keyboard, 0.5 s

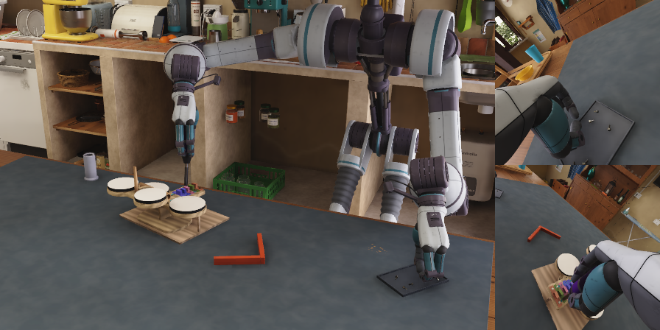R -175 594 1642, 2 100 -1, -10 0 -99, 24, tips 22 36 153, 33 78 154, 9 83 153. L 427 758 1198, -3 100 -3, -4 3 100, 0, tips 24 -45 133, 27 -72 135, 8 -54 93. Base. Camera 1547, 0 37 93, 100 0 0

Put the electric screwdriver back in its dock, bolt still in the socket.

R> s2 x15
